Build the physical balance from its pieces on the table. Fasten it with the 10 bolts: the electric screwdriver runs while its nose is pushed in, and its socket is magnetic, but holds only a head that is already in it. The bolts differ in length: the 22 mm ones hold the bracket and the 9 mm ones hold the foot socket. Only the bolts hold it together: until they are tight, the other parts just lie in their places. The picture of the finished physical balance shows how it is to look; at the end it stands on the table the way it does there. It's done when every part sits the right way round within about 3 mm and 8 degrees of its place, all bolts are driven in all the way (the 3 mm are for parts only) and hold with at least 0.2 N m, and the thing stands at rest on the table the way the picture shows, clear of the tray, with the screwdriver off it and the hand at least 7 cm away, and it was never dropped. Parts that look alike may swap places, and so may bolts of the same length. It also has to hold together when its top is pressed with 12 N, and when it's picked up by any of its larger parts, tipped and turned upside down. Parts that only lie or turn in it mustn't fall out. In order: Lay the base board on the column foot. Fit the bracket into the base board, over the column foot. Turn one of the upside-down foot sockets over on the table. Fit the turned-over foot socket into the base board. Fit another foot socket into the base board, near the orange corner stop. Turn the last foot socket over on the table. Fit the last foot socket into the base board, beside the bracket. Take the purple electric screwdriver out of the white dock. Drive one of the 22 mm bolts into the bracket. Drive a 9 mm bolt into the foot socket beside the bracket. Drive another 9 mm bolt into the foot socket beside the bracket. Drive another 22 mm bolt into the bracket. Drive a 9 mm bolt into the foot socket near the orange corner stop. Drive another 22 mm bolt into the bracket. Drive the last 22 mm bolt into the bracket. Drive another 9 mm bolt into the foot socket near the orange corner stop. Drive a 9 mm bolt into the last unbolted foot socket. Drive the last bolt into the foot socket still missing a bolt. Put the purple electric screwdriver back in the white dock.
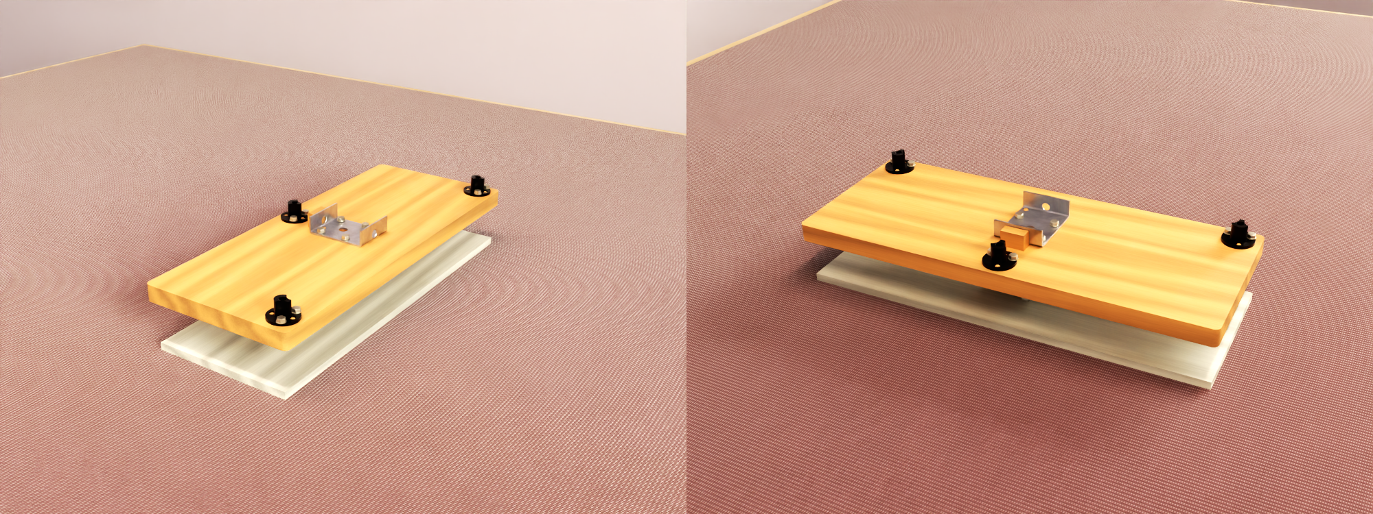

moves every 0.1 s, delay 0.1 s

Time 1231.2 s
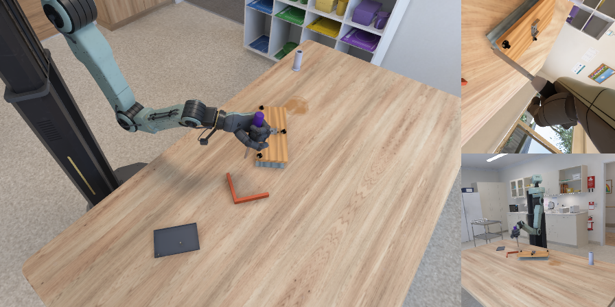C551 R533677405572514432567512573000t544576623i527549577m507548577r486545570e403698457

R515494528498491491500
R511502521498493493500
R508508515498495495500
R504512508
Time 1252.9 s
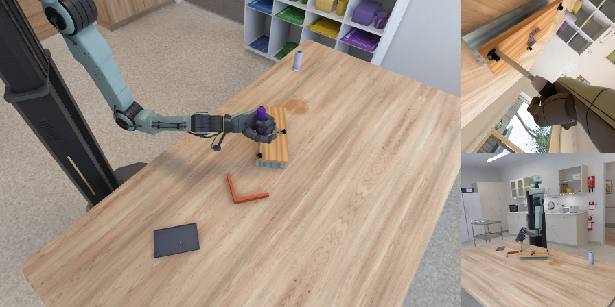C551 R539685417581500441558507581000t544576623i527549577m508548577r486545571e399701460

Rm499508495
hold
Rr501502497
hold
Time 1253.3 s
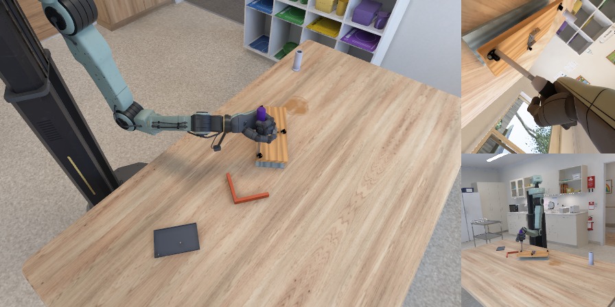C551 R539685417581500441558507581000t544576623i527549577m507548577r486545571e399701460

hold
hold
hold
Rr499502497
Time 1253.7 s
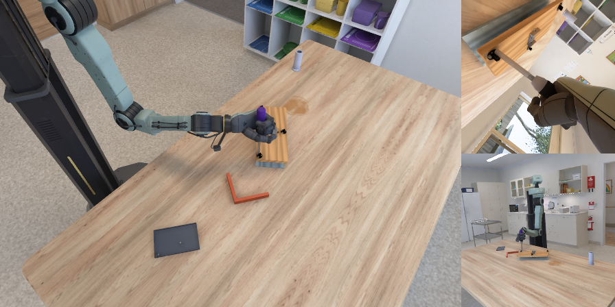C551 R539685417581500441558507581000t544576623i527549577m507548577r487545571e399701460

hold
hold
hold
hold
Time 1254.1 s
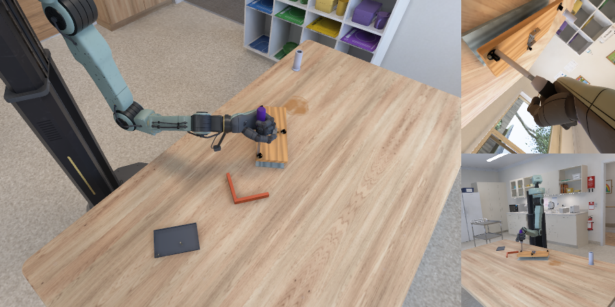C551 R539685417581500441558507581000t544576623i527549577m507548577r486545571e399701460

Rm501508496
hold
hold
hold
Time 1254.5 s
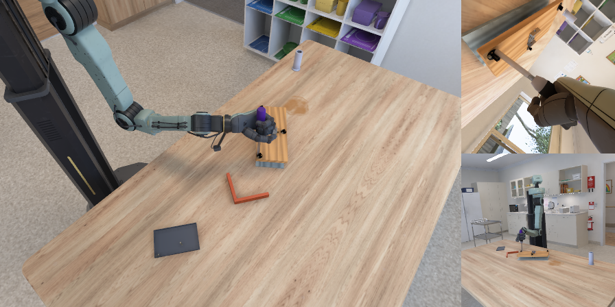C551 R539685417581500441558507581000t544576623i527549577m507548577r486545571e399701460

R500503500499500500500
R500502500500500501500m500508495
R501501503499500501500r500502498
R500501506496500501500
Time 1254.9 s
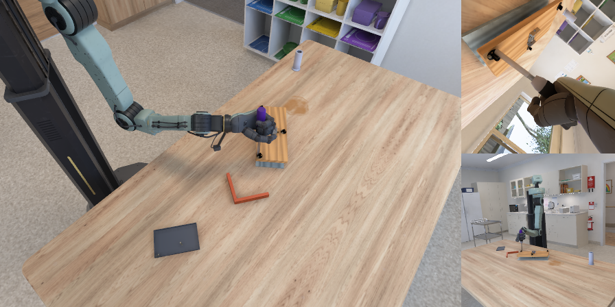C551 R539684417581501441559507581000t544576623i527549577m507548577r487545570e400701460

R500501511492499501500
R501500516489499501500m499508495
R501501518487500502500
R501502519486500502500
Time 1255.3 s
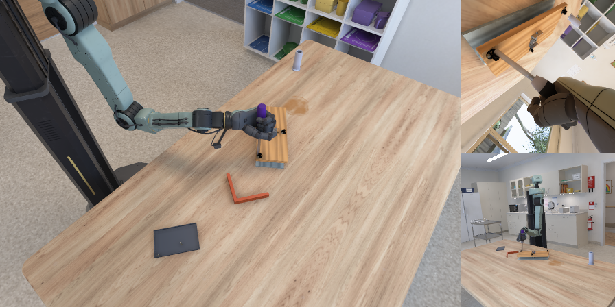C551 R540683422581495442558518579000t544576623i527549577m507548577r487545571e399701461

R501503519487500502500
R501504518488500502500
R501504513491500501500
R500503506
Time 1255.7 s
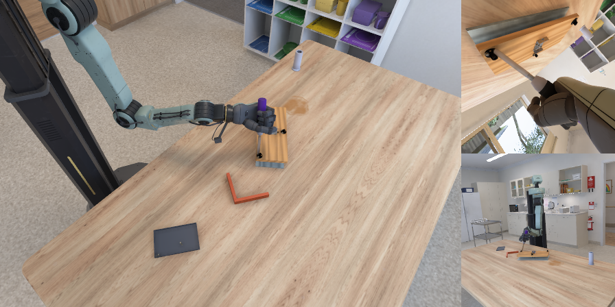C551 R541683429581485443558533574000t544576623i527549577m507548577r487545571e397701463

R500500501
R499497500
R499492500m500508496r500502497
R500486500i500507493
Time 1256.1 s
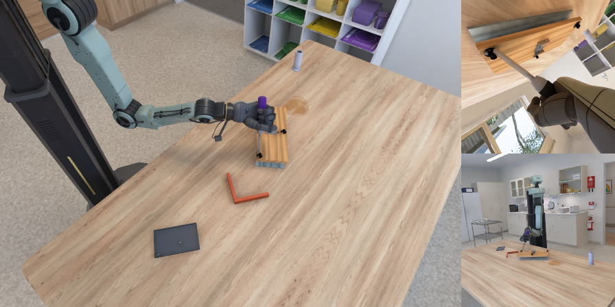C551 R541682430581484444558535574000t544576623i527549577m507548577r487545571e397701463

R500486500
R500493500500500501500
Rm501508495
hold
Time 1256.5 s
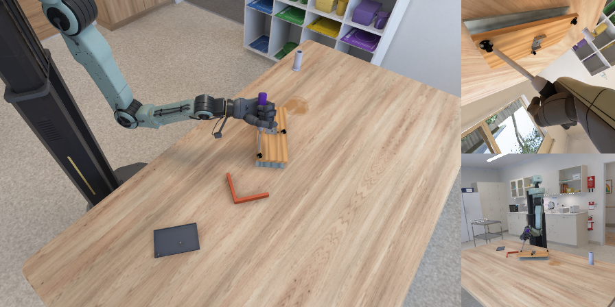C551 R541678430581484444558535574000t544576623i527549577m507548577r487545571e399701463

hold
R499499500
hold
Ri501507493
hold
Rm499508495
hold
hold
hold
hold
hold
hold
hold
hold
Rm500508496
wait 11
Rm501508495
hold
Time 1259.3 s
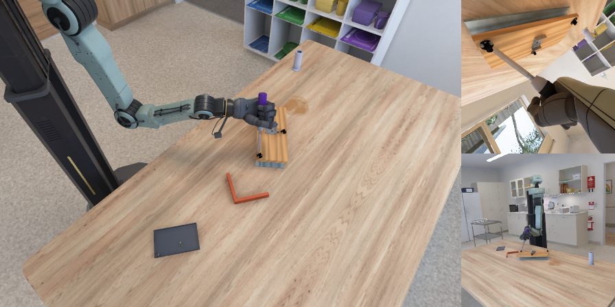C551 R541678430581484444558535574000t544576623i527549577m507548577r487545571e399701463

hold
Rm500508495
hold
hold
hold
hold
Rm499508495
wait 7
R496496497r499501497
R490490490501501500500
R485488482502502500500
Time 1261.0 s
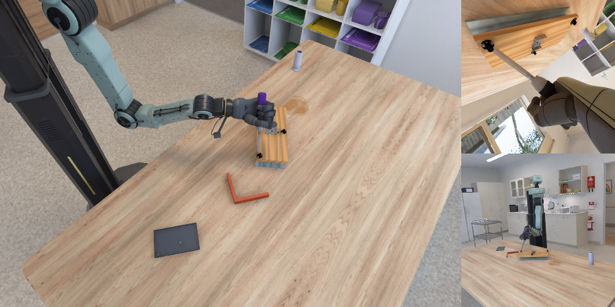C551 R539677428581484443558535573000t544576623i527549577m507548577r486545571e398701463

R481492476503502500500
R477497471504503499500m500508496
R473502465504504499500r500502497
R472504462503505500500
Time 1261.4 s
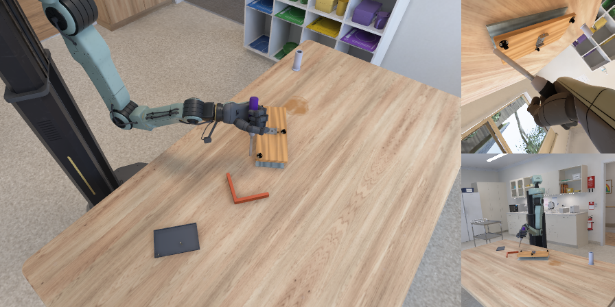C551 R529675415578486440562530573000t544576623i527549577m507548577r486545571e393702462

R472505462503505500500r501502497
R471506462504504500500
R471506461504504499500
R471505461504505499500
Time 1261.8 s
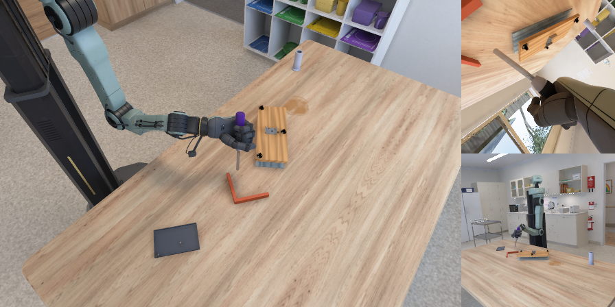C551 R516678398575488435566526571000t544576623i527549577m507548577r487545571e388702462

R470505461504505500500m501508495
R470505462504505500500
R470506462504505500500
R470506463504505500500
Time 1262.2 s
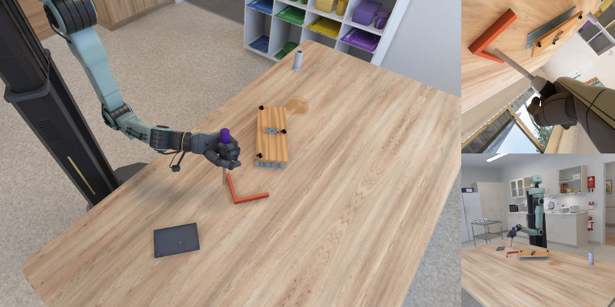C551 R503680381570491430570522568000t544576623i527549577m508548577r487545571e386702462

R471506463504505500500m500508495
R470507464504505500500r499502497
R469506464504504500500m499508495
R469506464504504499500
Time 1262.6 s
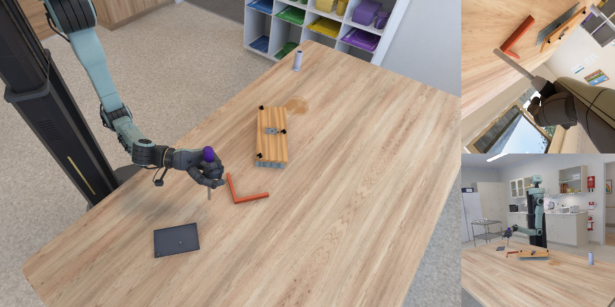C551 R489683365566494425574517564000t544576623i527549577m507548577r486545571e386702459

R470506464504505499500
R470506464504505500500
R470504465504505500500
R470504464504505500500
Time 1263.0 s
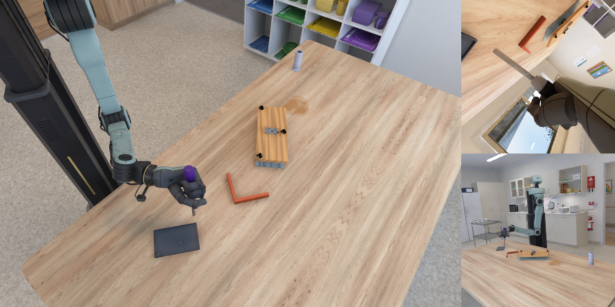C551 R476686348561497421579513560000t544576623i527549577m507548577r486545571e386701453

R470505464504505500500
R470506465504505500500m500508496
R471506465504504500500
R472505465504504500500
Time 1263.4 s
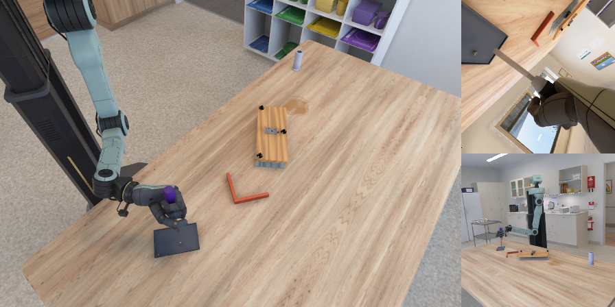C551 R462689332557500418582509556000t544576623i527549577m507548577r486545571e386700444

R473505466504505500500
R475504470504504500500r500502498
R478503475504503500500
R484505482503503500500
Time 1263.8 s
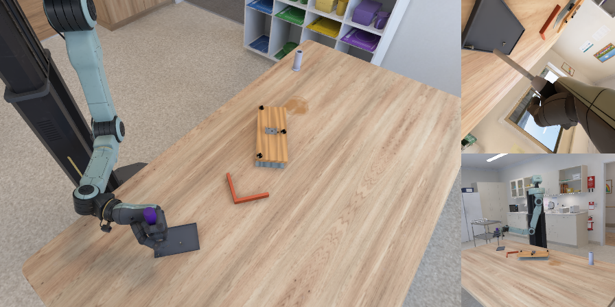C551 R451691318552504415585506552000t544576623i527549578m507548577r486545571e385697435

R492510491
R496510497m500508495
R499505500
Rr501502497
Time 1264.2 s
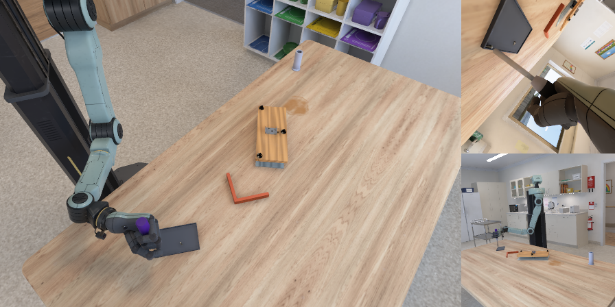C551 R449694316551505414586505551000t544576623i527549577m507548577r486545571e384697434

hold
hold
hold
hold
Rr499502497
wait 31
Rr500502497
hold
hold
R500501500501499500500
R502504501501492500500
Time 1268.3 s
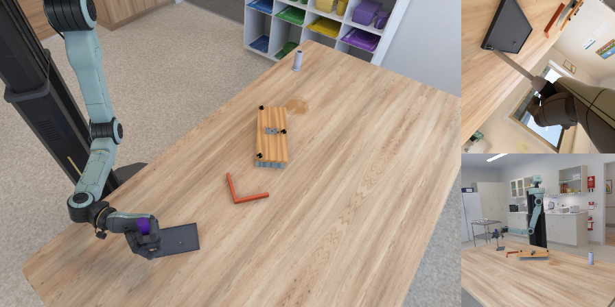C551 R449694316551505414586505551000t544576623i527549577m507548577r487545571e384697434

R504506502501487500500
R503505501501491500500
R501505500501498500500
R497504501501508500500
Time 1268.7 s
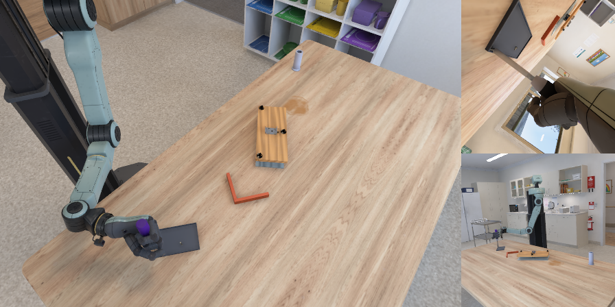C551 R450697317561505421579504561000t544576623i527549577m507548577r487545571e384695428

R493503504500515500500
R491502506500518500500
R490502507500518500500
R489502508499519500500
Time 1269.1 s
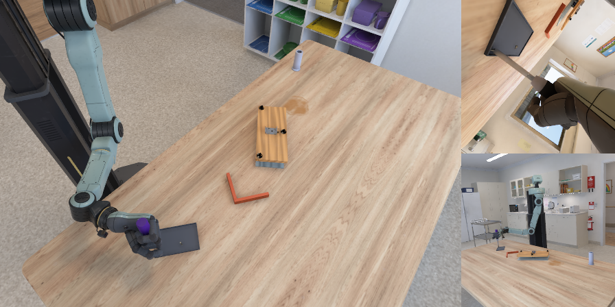C551 R447697317543506410590504543000t544576623i527549577m507548577r487545571e384699441

R489502508499519500500
R489502509500519500500
R490502510499518500500
R490502510499517500500i501507493
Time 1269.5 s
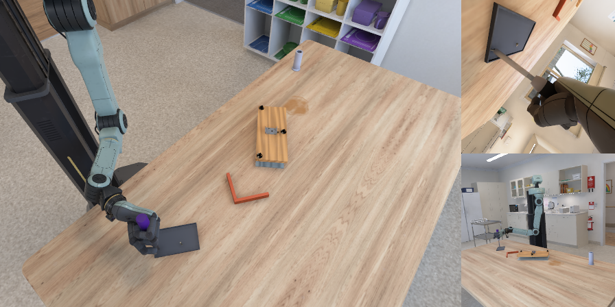C551 R441697320517507402598505517000t544576623i527549577m507548577r487545571e383702455

R491502510499516500500
R493502510499514500500
R494502509499511501500
R495502508500509501500
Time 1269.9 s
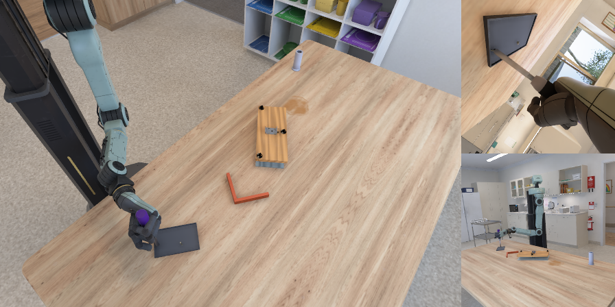C551 R436697323495506400600505495000t544576623i527549577m507548577r487545571e382703462

R496502507500509500500
R496502506499509500500
R496501507499508501500
R496501507499507501500
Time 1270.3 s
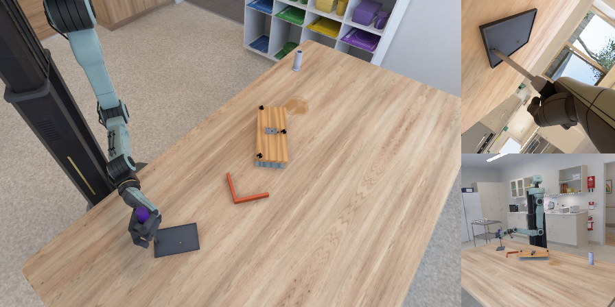C551 R433697325481507402598505482000t544576623i527549578m507548577r487545571e382703465

R496502507499507501500
R497502507500508501500
R497502507500508500500
R496502508500508500500
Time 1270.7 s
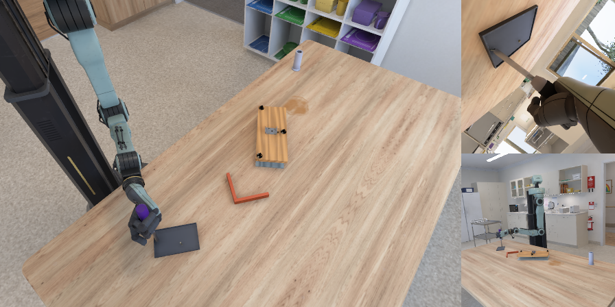C551 R431697328470507405595505470000t544576623i527549577m507548577r487545571e381703467

R495502508500509501500
R495502508499509501500
R494502510499510501500
R493502513500513501500
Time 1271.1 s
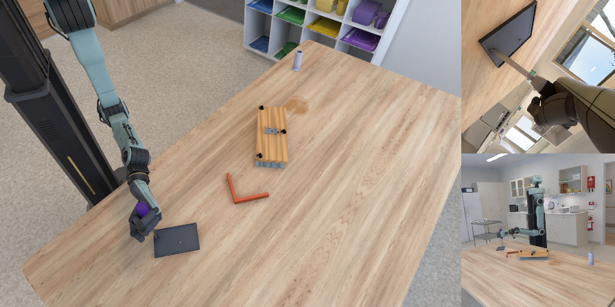C551 R428697332458507410591505458000t544576623i527549578m507548577r487545571e380703468

R493500513500513501500
R495498509499508501500
R499497504500504502500
R503495500501500503500
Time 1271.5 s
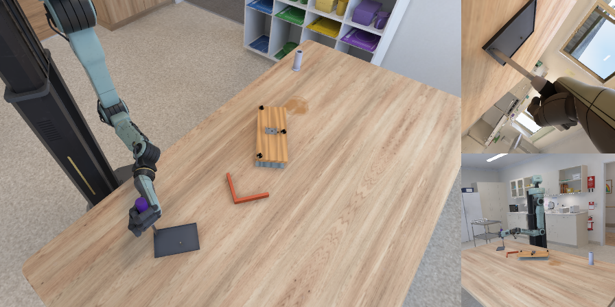C551 R425697336445506417584506445000t544576623i527549577m507548577r487545571e381703468

R508495495503496505500
R514497489506493508500
R519500486509491510500
R521502485511491511500
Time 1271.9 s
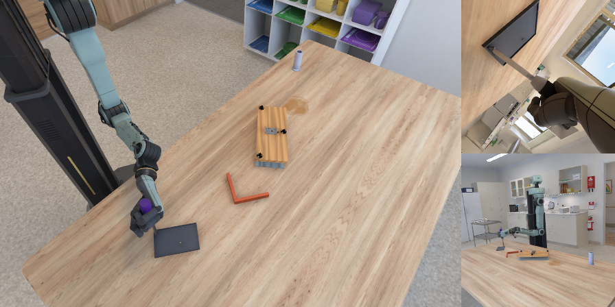C551 R430695333450506413586518452000t544576623i527549577m507548577r487545571e384703463

R522504485512490511500
R521506486512490510500
R520508486512490510500
R519510487513491510500
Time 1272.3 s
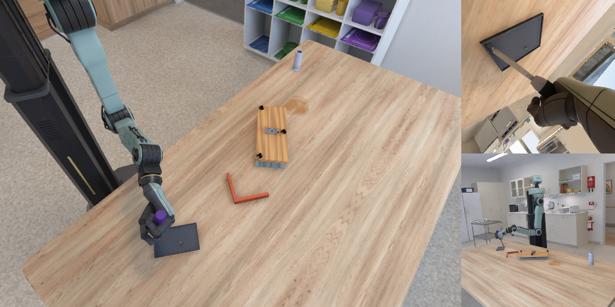C551 R440698326462513408586540470000t544576623i527549577m507548577r487545571e391701453

R518512488513491509500
R518514490514491509500r500502498
R518515491515492509500
R517515490515492508500m499508495
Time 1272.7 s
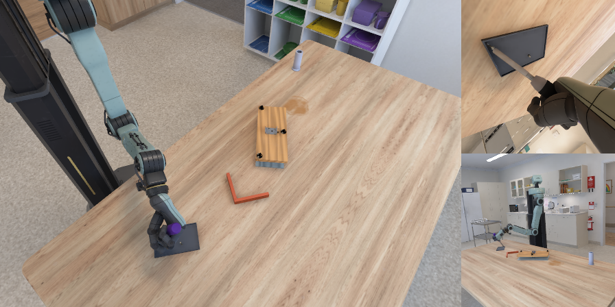C551 R449705321472525407581557490000t544576623i527549578m507548577r487545571e398698441

R516517490515493508500
R514519492515493508500
R513520494516493508500
R512520494517494508500
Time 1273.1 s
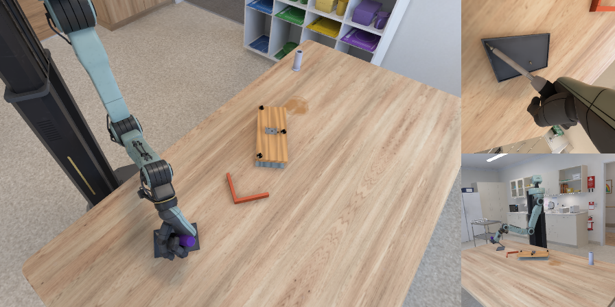C551 R456714318477540411572568513000t544576623i527549578m506548577r487545571e406692429

R512520495517495507500
R510521496517495507500m500508495
R507517498514496506500i500507493
R503507499
